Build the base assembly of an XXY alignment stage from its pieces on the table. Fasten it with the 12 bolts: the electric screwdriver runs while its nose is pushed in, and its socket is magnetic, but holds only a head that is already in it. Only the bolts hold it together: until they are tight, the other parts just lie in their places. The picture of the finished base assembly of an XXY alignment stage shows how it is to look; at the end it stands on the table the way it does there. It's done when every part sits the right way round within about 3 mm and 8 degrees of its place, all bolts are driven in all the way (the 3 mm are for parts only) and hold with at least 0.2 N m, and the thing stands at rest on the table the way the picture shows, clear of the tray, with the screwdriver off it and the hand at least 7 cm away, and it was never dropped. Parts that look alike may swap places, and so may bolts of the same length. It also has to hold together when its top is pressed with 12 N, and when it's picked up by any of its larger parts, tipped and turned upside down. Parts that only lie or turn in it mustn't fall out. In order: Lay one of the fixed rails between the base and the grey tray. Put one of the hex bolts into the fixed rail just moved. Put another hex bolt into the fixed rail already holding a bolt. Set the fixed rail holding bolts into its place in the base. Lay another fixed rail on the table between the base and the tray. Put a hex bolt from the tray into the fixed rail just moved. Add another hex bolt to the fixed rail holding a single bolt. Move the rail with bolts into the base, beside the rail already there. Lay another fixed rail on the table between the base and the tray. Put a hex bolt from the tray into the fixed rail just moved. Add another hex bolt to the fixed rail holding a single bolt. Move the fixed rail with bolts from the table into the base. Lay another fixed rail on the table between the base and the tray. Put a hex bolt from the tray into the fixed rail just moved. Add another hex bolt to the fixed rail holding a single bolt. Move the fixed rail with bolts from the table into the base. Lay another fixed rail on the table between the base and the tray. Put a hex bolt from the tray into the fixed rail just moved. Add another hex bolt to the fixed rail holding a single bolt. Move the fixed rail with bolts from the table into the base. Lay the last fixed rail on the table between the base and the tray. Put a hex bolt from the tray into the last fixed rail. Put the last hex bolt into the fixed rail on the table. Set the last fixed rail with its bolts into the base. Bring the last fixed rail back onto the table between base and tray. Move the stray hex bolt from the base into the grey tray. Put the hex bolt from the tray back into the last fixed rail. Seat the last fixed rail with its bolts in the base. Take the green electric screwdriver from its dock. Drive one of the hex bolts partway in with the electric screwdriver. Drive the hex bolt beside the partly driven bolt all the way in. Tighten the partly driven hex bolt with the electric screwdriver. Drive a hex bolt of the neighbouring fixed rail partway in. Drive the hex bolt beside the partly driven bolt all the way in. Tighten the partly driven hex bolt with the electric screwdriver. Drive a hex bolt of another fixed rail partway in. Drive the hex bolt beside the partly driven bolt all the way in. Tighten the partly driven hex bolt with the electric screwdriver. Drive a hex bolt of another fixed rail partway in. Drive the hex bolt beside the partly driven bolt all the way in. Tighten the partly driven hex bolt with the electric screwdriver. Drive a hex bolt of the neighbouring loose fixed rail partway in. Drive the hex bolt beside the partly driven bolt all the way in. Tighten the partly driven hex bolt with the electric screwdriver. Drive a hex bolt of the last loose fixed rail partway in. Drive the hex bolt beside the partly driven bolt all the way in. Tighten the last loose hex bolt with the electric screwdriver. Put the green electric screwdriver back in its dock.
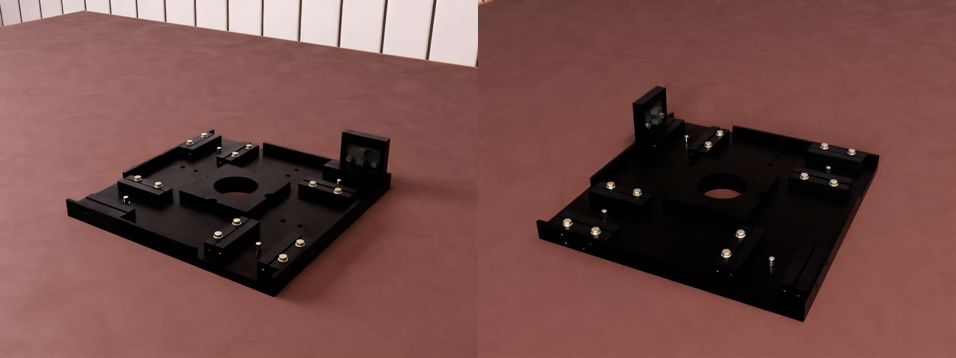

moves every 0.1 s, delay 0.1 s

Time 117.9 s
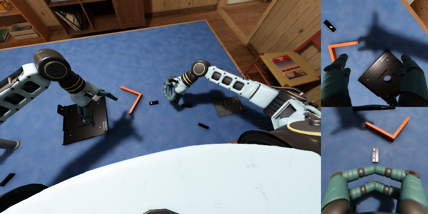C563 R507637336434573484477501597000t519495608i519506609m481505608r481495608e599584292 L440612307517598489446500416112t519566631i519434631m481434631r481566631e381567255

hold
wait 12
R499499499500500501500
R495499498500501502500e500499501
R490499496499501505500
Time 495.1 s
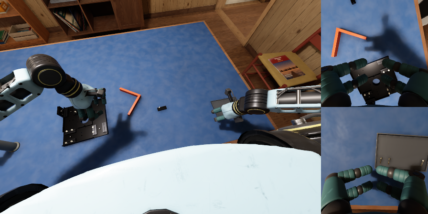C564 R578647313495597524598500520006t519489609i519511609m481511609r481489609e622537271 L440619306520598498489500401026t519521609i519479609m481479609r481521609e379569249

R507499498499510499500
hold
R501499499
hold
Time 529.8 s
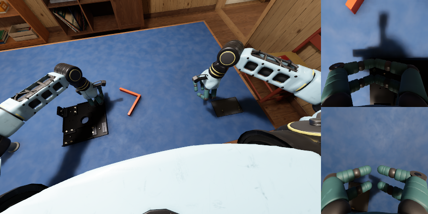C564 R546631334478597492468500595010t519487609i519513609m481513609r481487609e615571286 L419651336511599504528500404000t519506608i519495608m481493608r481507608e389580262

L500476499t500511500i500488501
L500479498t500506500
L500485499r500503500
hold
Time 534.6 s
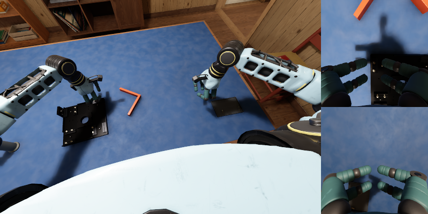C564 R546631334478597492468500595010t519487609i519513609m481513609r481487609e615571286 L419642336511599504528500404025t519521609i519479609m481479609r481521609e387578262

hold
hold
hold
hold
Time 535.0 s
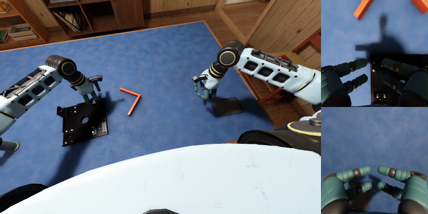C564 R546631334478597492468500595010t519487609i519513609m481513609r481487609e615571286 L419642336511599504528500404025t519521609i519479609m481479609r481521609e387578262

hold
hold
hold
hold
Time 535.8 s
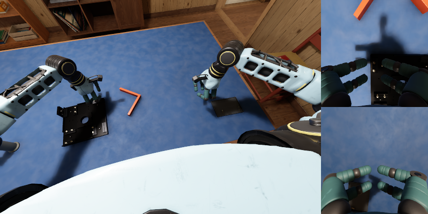C564 R546631334478597492468500595010t519487609i519513609m481513609r481487609e615571286 L419642336511599504528500404025t519521609i519479609m481479609r481521609e387578262

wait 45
L500500499t500503500i500497500m500498500r500502500
L501502499
L502505500r500502500e502499504
L502506500
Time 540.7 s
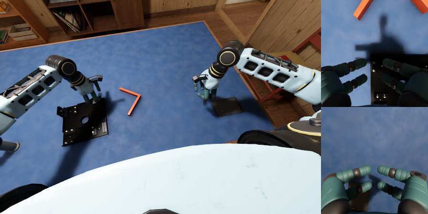C564 R546631334478597492468500595010t519487609i519513609m481513609r481487609e615571286 L419642336511599504528500404030t519523609i519477609m481477609r481523609e388578262

L502507500
L501507500
L501507500
L501507500
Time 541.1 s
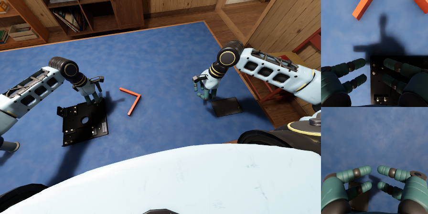C564 R546631334478597492468500595010t519487609i519513609m481513609r481487609e615571286 L420645336511599503528500404031t519524609i519477609m481477609r481523609e388578262

L502507500
L502507500
L502506500
L502506500
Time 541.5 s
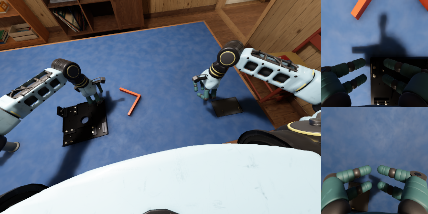C564 R546631334478597492468500595010t519487609i519513609m481513609r481487609e615571286 L421647336511599504528500404031t519524609i519477609m481477609r481523609e389579263

L502507500
L501507500
L501507500
L501507500
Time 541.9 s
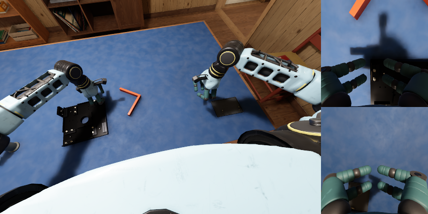C564 R546631334478597492468500595010t519487609i519513609m481513609r481487609e615571286 L421649337512599503528500404031t519524609i519477609m481477609r481523609e390580263

L501507500
L500507500
L500507499
L500507499
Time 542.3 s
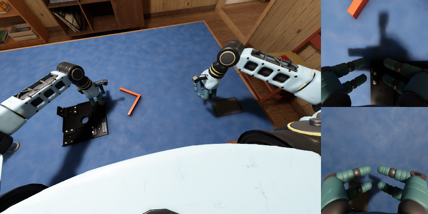C564 R546631334478597492468500595010t519487609i519513609m481513609r481487609e615571286 L421652337512599504528500404031t519524609i519477609m481477609r481523609e391581264

L500507499
L500507500
hold
L499503500
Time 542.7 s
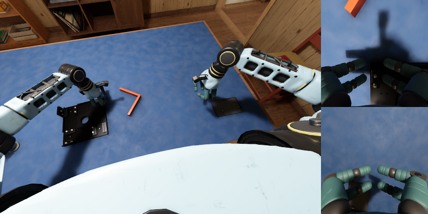C564 R546631334478597492468500595010t519487609i519513609m481513609r481487609e615571286 L421654337511599504528500404031t519524609i519477609m481477609r481523609e391581264

hold
hold
L499500500
L498500500
hold
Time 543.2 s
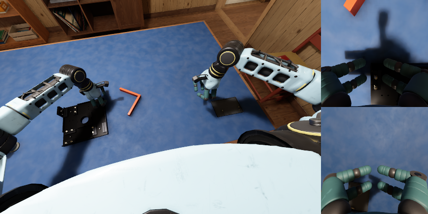C564 R546631334478597492468500595010t519487609i519513609m481513609r481487609e615571286 L421655337511599504528500404031t519524609i519477609m481477609r481523609e391582264

L499499500
L499499500
L499499501
L498500500
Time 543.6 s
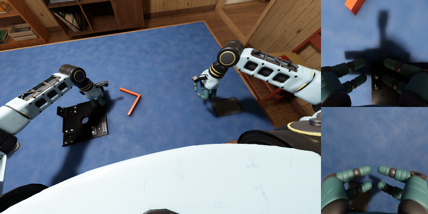C564 R546631334478597492468500595010t519487609i519513609m481513609r481487609e615571286 L421655338512599504528500404031t519524609i519477609m481477609r481523609e392582264

L498500500
L498500500
hold
hold
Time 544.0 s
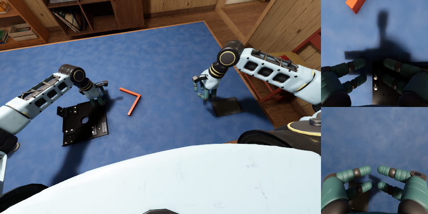C564 R546631334478597492468500595010t519487609i519513609m481513609r481487609e615571286 L420655338512599504528500404031t519524609i519477609m481477609r481523609e392582264

hold
hold
L500499499
hold
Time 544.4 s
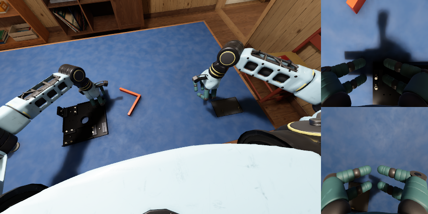C564 R546631334478597492468500595010t519487609i519513609m481513609r481487609e615571286 L420655338511599504528500404031t519524609i519477609m481477609r481523609e392582265

hold
hold
hold
hold
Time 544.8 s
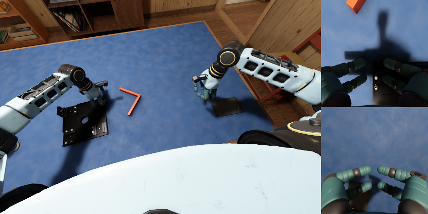C564 R546631334478597492468500595010t519487609i519513609m481513609r481487609e615571286 L420655338511599504528500404031t519524609i519477609m481477609r481523609e392582265

hold
hold
hold
hold
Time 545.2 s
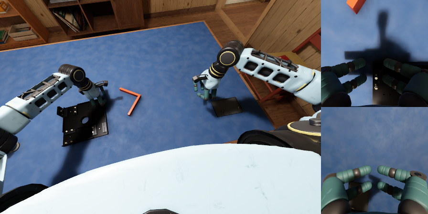C564 R546631334478597492468500595010t519487609i519513609m481513609r481487609e615571286 L420655338511599504528500404031t519524609i519477609m481477609r481523609e392582264

L500499498
L500497497
L500494497
L500490497
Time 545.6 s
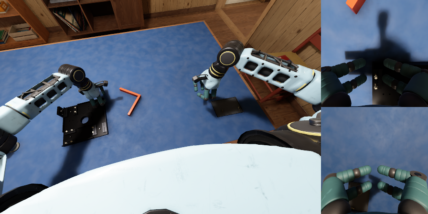C564 R546631334478597492468500595010t519487609i519513609m481513609r481487609e615571286 L420654338511599504528500404031t519524609i519477609m481477609r481523609e391581264

L500486498
L500482497t500497500i500502500m500502500r500498500
L500477496t500498499i500503499m500502499r500497499
L500474494t500497498i500505498m500505498r500495498
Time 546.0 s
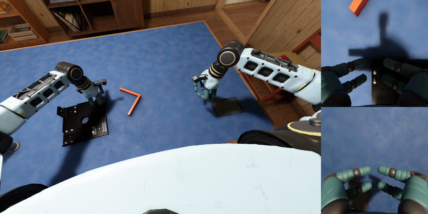C564 R546631334478597492468500595010t519487609i519513609m481513609r481487609e615571286 L420649337511599504528500404028t519522609i519478609m481478609r481522609e390580263

L499475494t500497499i500505498m500505498r500495498
L499480495499500500500
L499487496t500501501i500498501m500498501r500502501
Lm500497502
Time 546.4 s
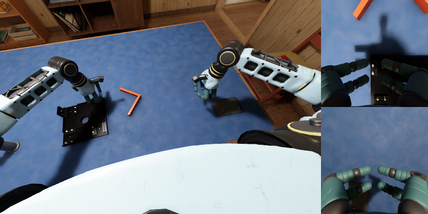C564 R546631334478597492468500595010t519487609i519513609m481513609r481487609e615571286 L420643336511599504528500404022t519520608i519482607m481482607r481518607e388578262

L500496499
hold
hold
hold
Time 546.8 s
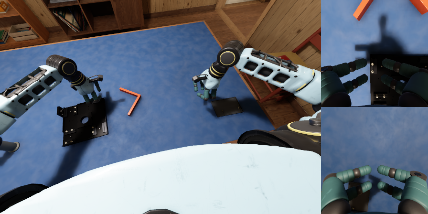C564 R546631334478597492468500595010t519487609i519513609m481513609r481487609e615571286 L420642336511599503528500404027t519521609i519479609m481479609r481521609e388577262

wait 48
L500499499
L500496499
L500491499
L499483498
L499474498
L499465499e495485501
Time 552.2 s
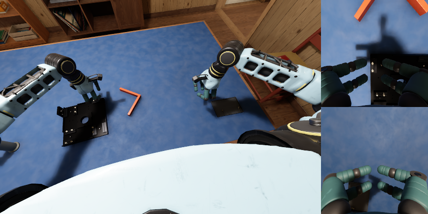C564 R546631334478597492468500595010t519487609i519513609m481513609r481487609e615571286 L420640336511599503528500404027t519521609i519479609m481479609r481521609e387577262

L500458499
L499453500
L500451500
L499451500
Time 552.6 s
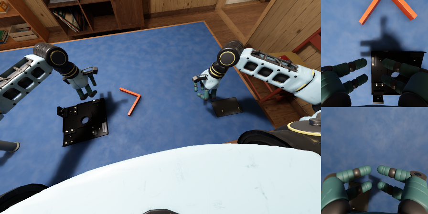C564 R546631334478597492468500595010t519487609i519513609m481513609r481487609e615571286 L420626336511599503528500404027t519521609i519479609m481479609r481521609e385571262

L500452499
L500458499
L500464499
L500473499
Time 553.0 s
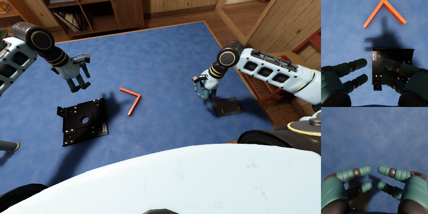C564 R546631334478597492468500595010t519487609i519513609m481513609r481487609e615571286 L419612336511599504528500404027t519521609i519479609m481479609r481521609e385567263

L500481499
L500489499
hold
hold
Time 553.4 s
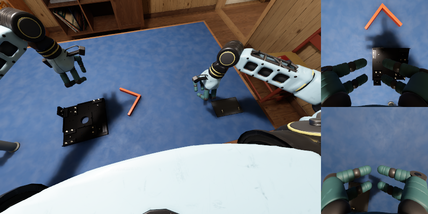C564 R546631334478597492468500595010t519487609i519513609m481513609r481487609e615571286 L419607336511599503528500404027t519521609i519479609m481479609r481521609e385565264

hold
hold
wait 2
B500504500
B500510500
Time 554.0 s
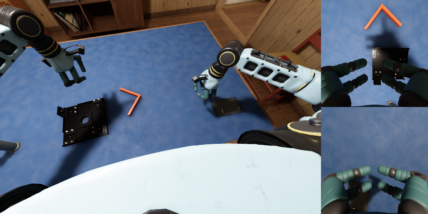C564 R546631334478597492468500595010t519487609i519513609m481513609r481487609e615571286 L419606336511599503528500404027t519521609i519479609m481479609r481521609e385565264

B500517500
B500525500
B499532500
B499539500
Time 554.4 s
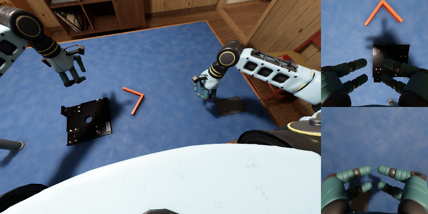C564 R541627330478597492468500595010t519487609i519513609m481513609r481487609e607567282 L414602332511599503528500404027t519521609i519479609m481479609r481521609e377561259

B499545500
B499550500
B499555500
B499560500
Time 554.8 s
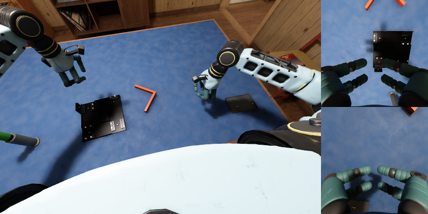C564 R541627326478597492468500595010t519487609i519513609m481513609r481487609e606567278 L414602329511599503528500404027t519521609i519479609m481479609r481521609e376561256

B499565500
B499568500
B499570499
B499572499
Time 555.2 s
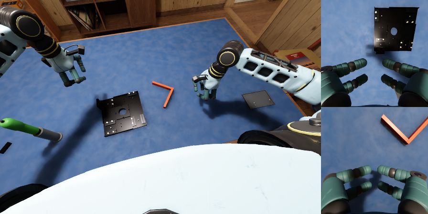C564 R538627328478597492468500595010t519487609i519513609m481513609r481487609e604567280 L412602331511599503528500404027t519521609i519479609m481479609r481521609e374561258

B499573500
B499574500
B498573500
B498572500
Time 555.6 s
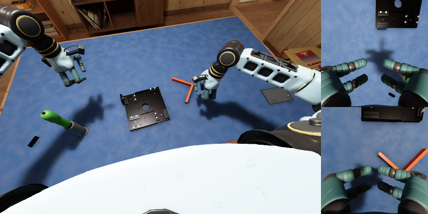C563 R540626335478597492468500595010t519487609i519513609m481513609r481487609e609565288 L413601336511599503529500404027t519521609i519479609m481479609r481521609e379560264

B499570500
B499567500
B499564500
B499560500
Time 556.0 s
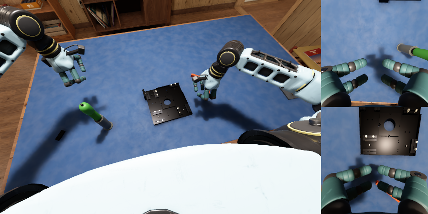C564 R539627326478597492468500595010t519487609i519513609m481513609r481487609e605567277 L412602328512599503528500404027t519521609i519479609m481479609r481521609e375561255

B499555500
B499549500
B500544500
B500538499
